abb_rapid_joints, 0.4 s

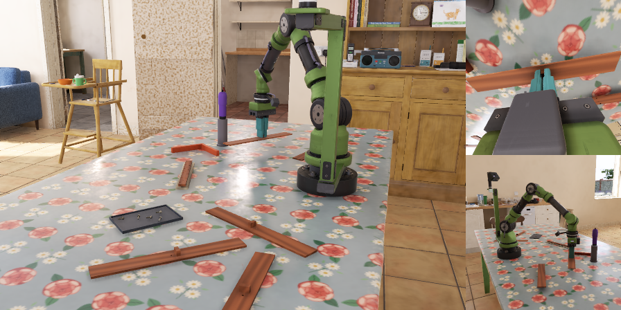R joints 42 34 -9 96 -9 59 -37, 298 -341 62, 0 0 -100, -53 -85 0, 7. Camera -163 1224 426, 33 -90 -27, -94 -35 0
MoveAbsJ [42.5,34.3,-8.6,95.7,-9.4,58.8,-37.2], vmax, fine, tool0;
g_MoveTo 6.5;

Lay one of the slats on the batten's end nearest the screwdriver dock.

MoveAbsJ [28.8,29.5,-10.4,103.0,-8.1,55.8,-15.4], vmax, fine, tool0;
g_MoveTo 0.0;
